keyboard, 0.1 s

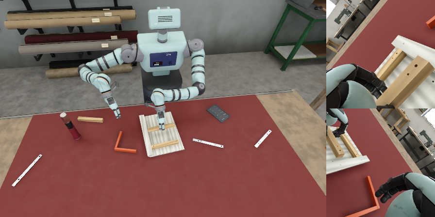R -268 809 675, 0 100 0, 49 0 -87, 45, tips 13 10 104, 20 68 105, 6 68 105. L -3 911 653, 4 100 1, -24 0 97, 16, tips 14 -25 104, 20 -53 105, 6 -54 105. Base. Camera 981, 1 75 66, 100 -1 0

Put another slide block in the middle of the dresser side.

L> f1 w1 x15
